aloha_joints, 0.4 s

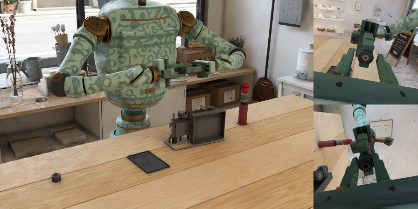R joints 47 47 -54 121 140 -36 22, 400 -13 285, 1 100 0, -13 0 99, 29. L joints 53 47 -60 120 144 -34 -71, 400 2 284, -1 -100 0, -99 1 -13, 46. Torso joints 297. Base. Camera 1655 -979 680, -78 53 -32, 56 83 1
[0.919, 0.822, -1.049, 2.087, 2.521, -0.594, -1.247, 0.42, 0.827, 0.826, -0.947, 2.110, 2.450, -0.630, 0.389, 0.26, 0.297, 0.000, 0.000, 0.000]

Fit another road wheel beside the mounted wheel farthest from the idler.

[0.928, 0.809, -1.061, 2.084, 2.503, -0.579, -1.238, 0.42, 0.827, 0.826, -0.947, 2.110, 2.451, -0.631, 0.389, 0.00, 0.297, 0.000, 0.000, 0.000]
